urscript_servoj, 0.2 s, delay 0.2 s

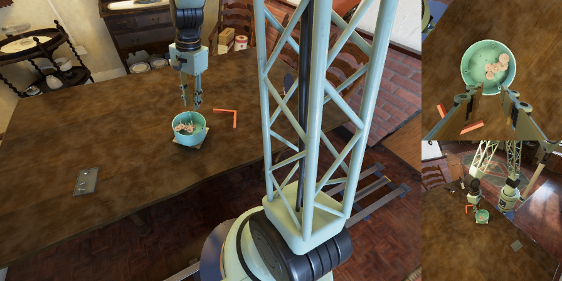R joints 0 23 120 5 38 56, 637 12 169, -2 5 -100, 87 49 1, 40. Torso joints 7. Base. Camera 48 179 670, 56 -25 -79, -41 -91 0
servoj([0.0063, 0.4003, 2.0999, 0.0791, 0.6578, 0.9832])
rq_move(197)
set_torso([0.007])
set_base([0.000, 0.000, 0.0000])

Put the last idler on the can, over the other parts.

servoj([0.2138, 0.4089, 2.0489, 0.1960, 0.7613, 0.9771])
set_base([0.000, 0.000, 0.0001])
